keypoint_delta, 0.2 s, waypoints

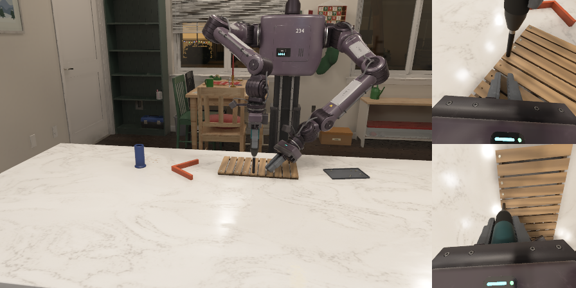R 147 377 1217, 0 100 0, 16 0 99, 33. L 211 484 1235, -73 63 -27, -35 0 94, 12. Base. Camera 1273, 0 30 95, 100 0 0

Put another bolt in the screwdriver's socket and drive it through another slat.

R500505500505500532495500467 L500504500501503505504503497 B500500500
